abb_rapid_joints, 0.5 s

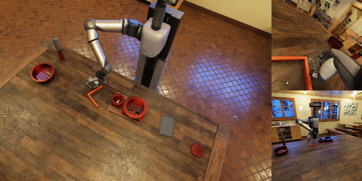R joints 107 55 42 119 41 75 -30, 479 -245 63, 26 9 -96, 43 -90 3, 5, tips 15 27 91, 15 52 92, 5 36 62, -8 34 55. Torso joints 751. Base. Camera 977 258 1168, -50 -17 -85, -47 88 10
MoveAbsJ [107.3,54.6,41.5,118.9,41.1,75.1,-29.7], vmax, fine, tool0;
g_MoveTo 4.9;
Set_thumb [14.8,26.8,90.8];
Set_index [15.2,52.2,91.5];
Set_middle [5.1,36.4,62.0];
Set_ring [-8.2,33.7,55.1];
Set_torso [751.2];
Set_base [0.0,0.0,0.0];

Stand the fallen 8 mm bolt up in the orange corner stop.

MoveAbsJ [105.1,43.8,43.0,115.7,46.2,73.6,-45.1], vmax, fine, tool0;
g_MoveTo 4.3;
Set_thumb [14.9,27.4,90.0];
Set_index [15.4,52.1,91.8];
Set_middle [4.9,36.6,61.9];
Set_ring [-8.2,33.7,55.3];
Set_torso [753.4];
